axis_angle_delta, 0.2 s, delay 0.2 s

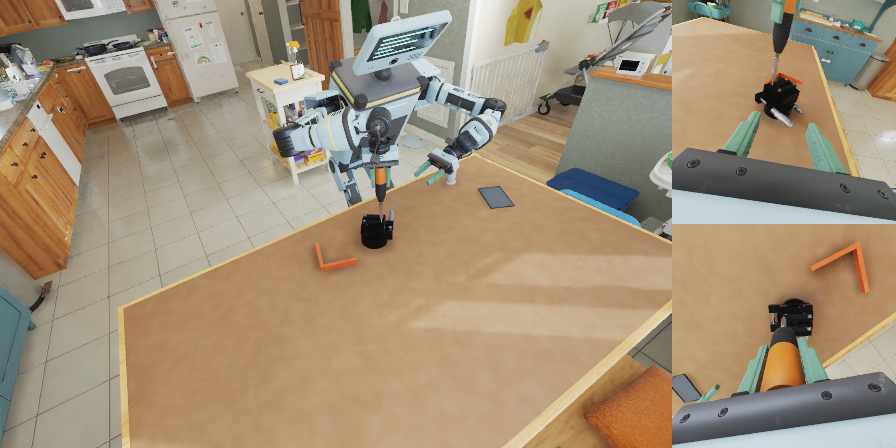R 512 -292 1029, 1 0 -100, -50 -86 0, 36. L 480 -76 952, -1 -93 -38, -100 1 0, 60. Base. Camera 1274 -815 1617, -71 32 -63, 48 87 -11

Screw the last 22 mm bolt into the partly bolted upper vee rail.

right position: -0.1 0.0 -0.7; gripper: 0.0
left position: 0.0 0.0 0.0; rotation: -0.43 0.07 -0.90 0.1
base: 0.0 0.0 0.0
